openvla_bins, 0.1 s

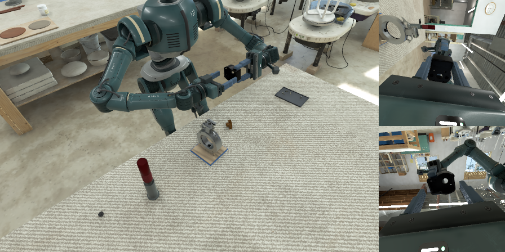R 143 -195 930, 78 -48 40, -61 -42 67, 84. L 196 -210 937, -78 48 -40, -16 -77 -62, 49. Base. Camera 836, -5 -68 -73

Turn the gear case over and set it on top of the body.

131 126 130 129 128 128 195 128 128 128 128 128 128 99 128 128 128
